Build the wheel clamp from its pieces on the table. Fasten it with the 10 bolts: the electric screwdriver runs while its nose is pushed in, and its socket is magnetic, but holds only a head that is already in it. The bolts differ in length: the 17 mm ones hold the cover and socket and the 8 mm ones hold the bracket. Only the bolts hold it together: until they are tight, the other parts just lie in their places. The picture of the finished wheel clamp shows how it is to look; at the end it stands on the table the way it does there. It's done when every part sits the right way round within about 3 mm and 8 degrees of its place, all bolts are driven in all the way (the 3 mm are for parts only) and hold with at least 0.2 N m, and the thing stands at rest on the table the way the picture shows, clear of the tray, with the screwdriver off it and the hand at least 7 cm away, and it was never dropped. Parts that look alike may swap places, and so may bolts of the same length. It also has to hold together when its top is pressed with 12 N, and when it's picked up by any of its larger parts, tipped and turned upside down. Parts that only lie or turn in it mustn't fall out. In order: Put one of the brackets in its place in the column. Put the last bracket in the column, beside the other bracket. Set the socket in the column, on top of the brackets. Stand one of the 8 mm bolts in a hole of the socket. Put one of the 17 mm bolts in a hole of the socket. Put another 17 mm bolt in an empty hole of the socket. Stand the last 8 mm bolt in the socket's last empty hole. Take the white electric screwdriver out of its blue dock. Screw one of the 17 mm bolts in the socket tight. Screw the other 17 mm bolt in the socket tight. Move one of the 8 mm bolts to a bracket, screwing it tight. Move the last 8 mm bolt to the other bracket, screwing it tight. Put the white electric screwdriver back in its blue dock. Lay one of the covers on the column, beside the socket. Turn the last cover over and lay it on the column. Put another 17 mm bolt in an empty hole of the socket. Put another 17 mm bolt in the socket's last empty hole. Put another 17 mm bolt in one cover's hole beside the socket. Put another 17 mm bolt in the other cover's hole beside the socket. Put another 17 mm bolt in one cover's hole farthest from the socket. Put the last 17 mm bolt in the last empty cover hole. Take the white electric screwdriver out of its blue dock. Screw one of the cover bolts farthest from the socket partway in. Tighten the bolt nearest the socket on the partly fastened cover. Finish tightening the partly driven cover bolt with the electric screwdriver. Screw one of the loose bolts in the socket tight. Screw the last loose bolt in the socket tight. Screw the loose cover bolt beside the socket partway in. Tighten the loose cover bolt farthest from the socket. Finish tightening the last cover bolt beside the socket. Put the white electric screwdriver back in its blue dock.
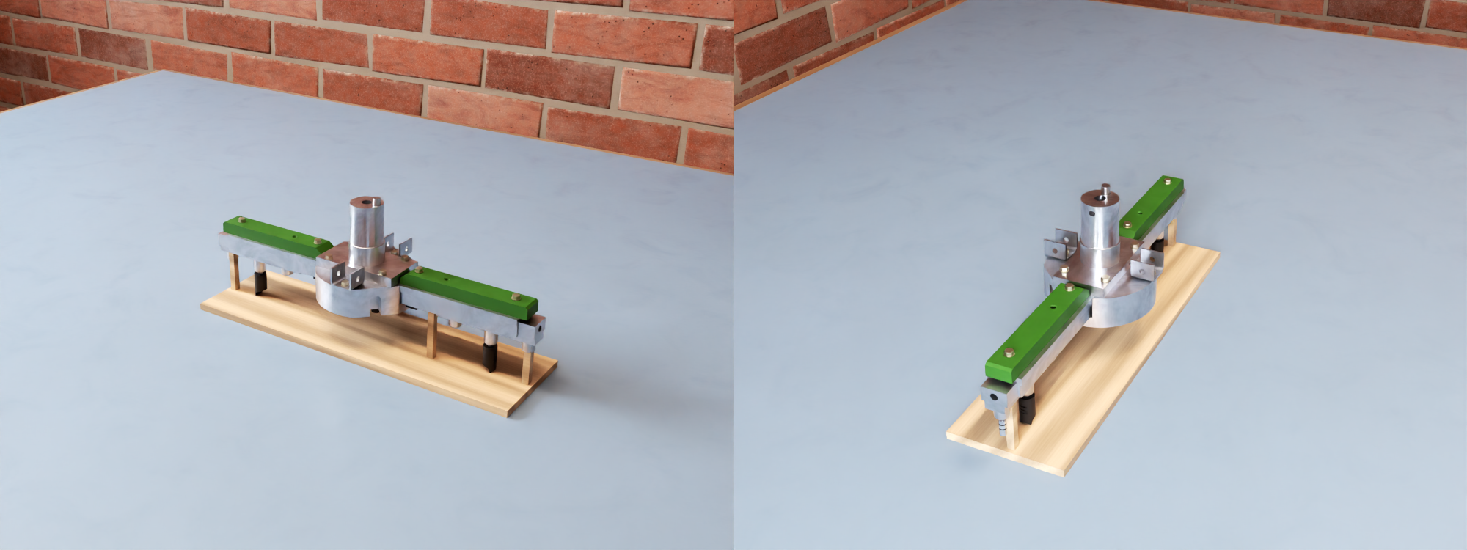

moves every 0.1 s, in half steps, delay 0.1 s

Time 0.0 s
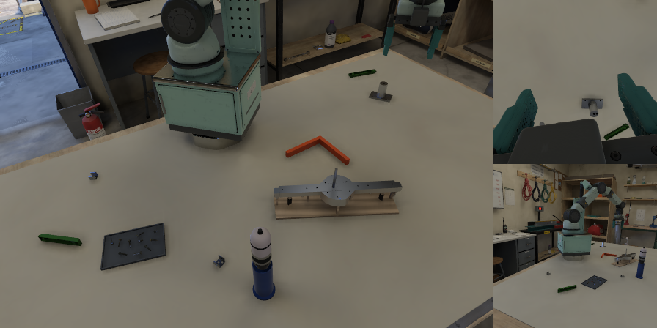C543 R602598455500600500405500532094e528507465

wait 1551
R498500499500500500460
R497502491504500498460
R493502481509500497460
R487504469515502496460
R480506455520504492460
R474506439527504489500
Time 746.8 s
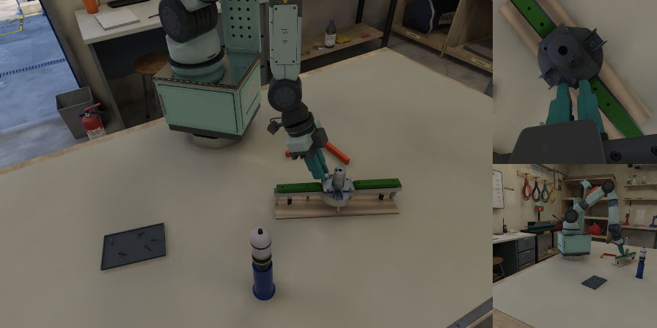C543 R541643394537591479451500413011e514512427

R468472483506516509500
R451478472511524512500
R434490463517532518500
R417502454520540521500
R411510453522544522500
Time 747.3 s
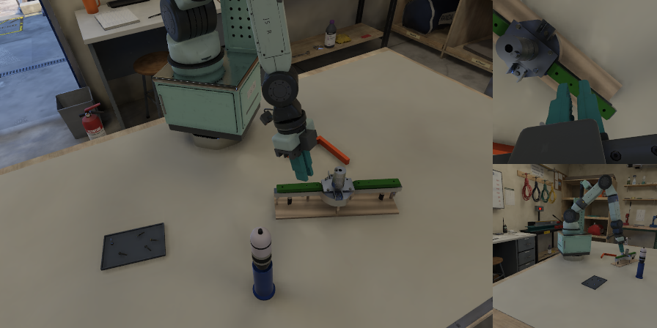C543 R528638387521596482432501426011e498506421

R406518454527546521500
R405518458529546517500
R404516460529546515500
R403514461530544513500
R402514466529544510500
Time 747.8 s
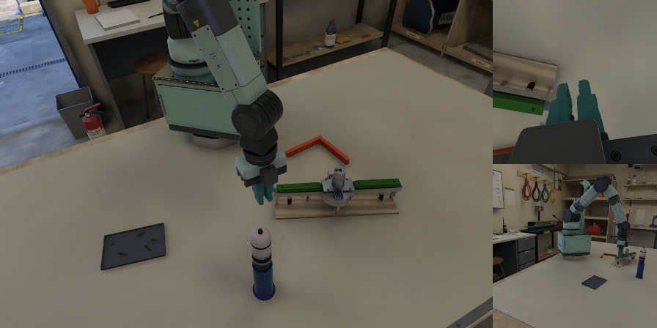C543 R503642374500600503407501462011e471514403

R402514473530544508500
R405512477530542506500
R406512478529542503500
R407512481529542500500
R409512485528542497500
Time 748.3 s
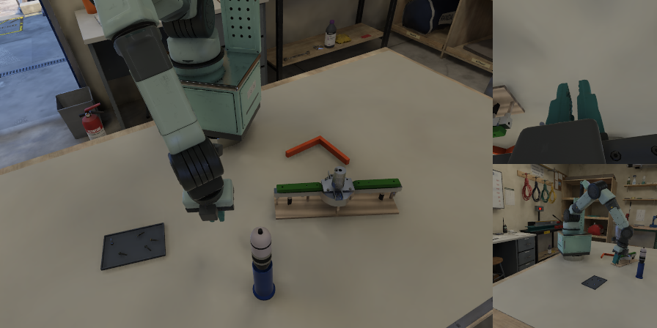C543 R476646366502595531400501503011e452526395

R407512488529542496500e422562491
R406512493529540493500
R402514495528542490500
R405514499528542487500
R407512502524540485500
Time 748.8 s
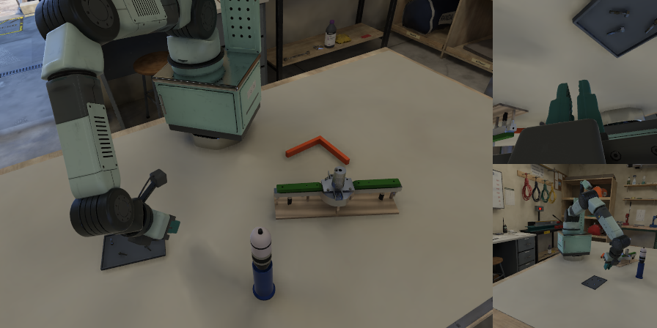C543 R450649364524583551409501542011e431543393

R408514504522538486500
R420516504521534487500
R433522506518528488500
R450526507511522491500
R467526507507514493500
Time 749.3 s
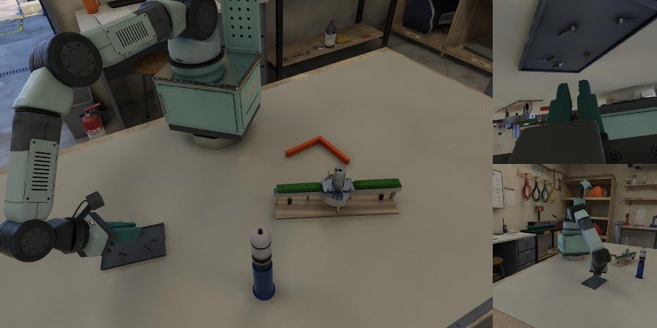C543 R429653365551567553427500569011e415563396

R483522503505508496500
R492520502
R497514501
hold
hold
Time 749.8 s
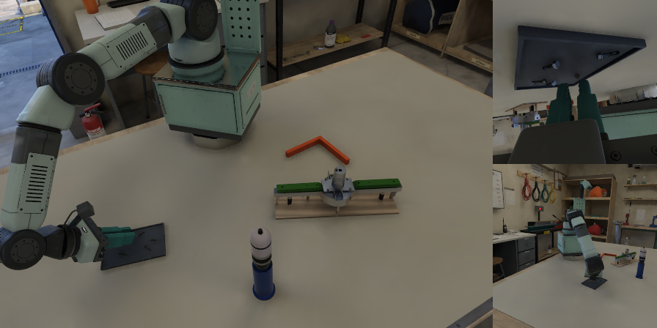C543 R425658365556564553431500573011e413573398

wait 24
R502500501
R504502505
R507502507500502500500
R507500507
R508500510
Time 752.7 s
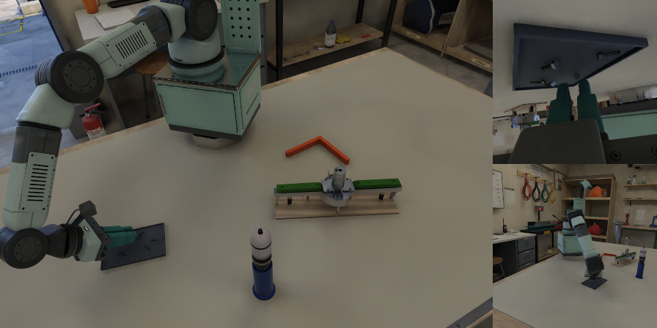C543 R426659366556565552432500573011e412572398

R508500510
R507500507
R507500507
R506502509499502502500
R504502508
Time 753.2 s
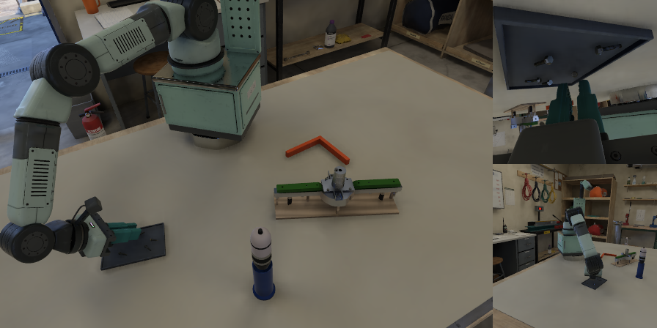C543 R428659369556565552432500573011e412568398

R504502505
R503504502
R502506501
R502508501
R502510501
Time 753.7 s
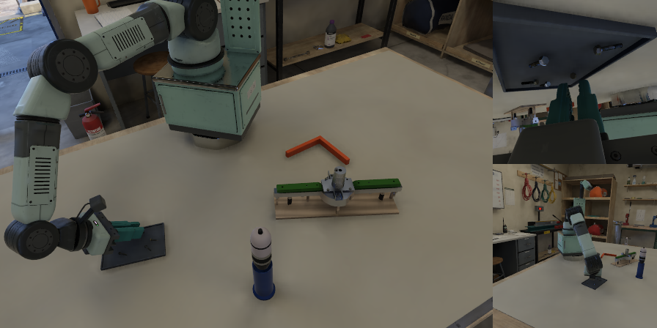C543 R429660370556565551432500574011e411567399

R500508500
hold
R500504500
hold
R500502500
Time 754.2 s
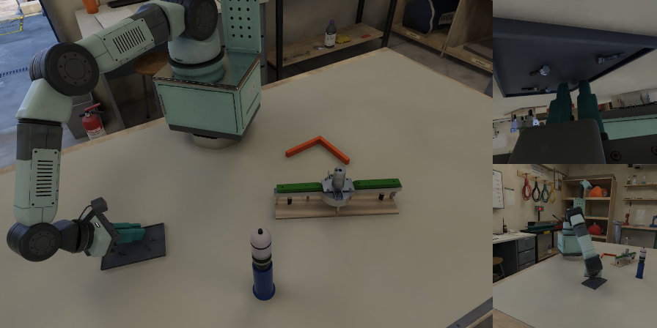C543 R429661370556565551432500574011e411569399

R500502500
R500504500
hold
R500500500
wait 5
R500500500500500500489
hold
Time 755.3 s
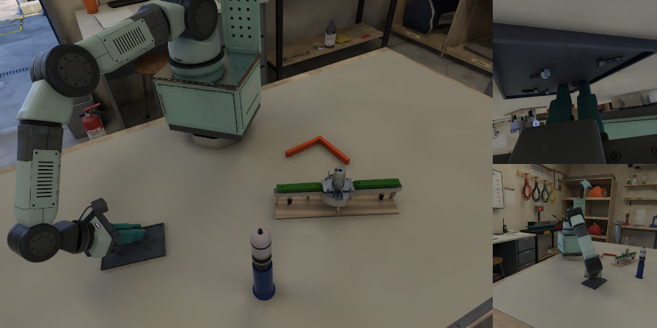C543 R429662370556565551432500574011e411569399

hold
hold
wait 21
R500496500
R500492500
R503482499497500501500
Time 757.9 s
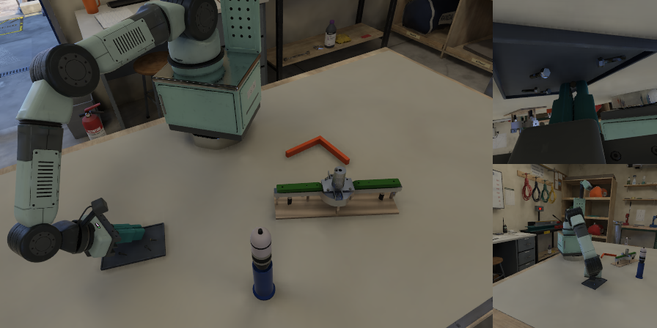C543 R429662370556565551432500574006e411569399

R508470498494500506500
R515456496487498515500
R523446494480498523500
R533438491474498528500
R541434489468498534500
